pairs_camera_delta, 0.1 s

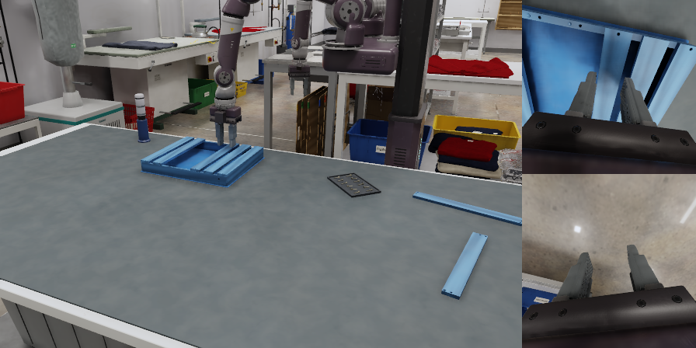R 176 -384 2066, 0 93 38, -99 4 -10, 50. L -117 -108 1493, 0 92 38, 91 15 -37, 36. Base. Camera 532, 0 -92 -38

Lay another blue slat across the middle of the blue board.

R: position x=+0 y=+0 z=+0 rotation rx=+0.1 ry=+0.0 rz=+0.1 | L: position x=+0 y=-10 z=-4 rotation rx=+0.0 ry=+0.0 rz=-0.1 | base forward=+0 left=+0 turn_left=+0.0
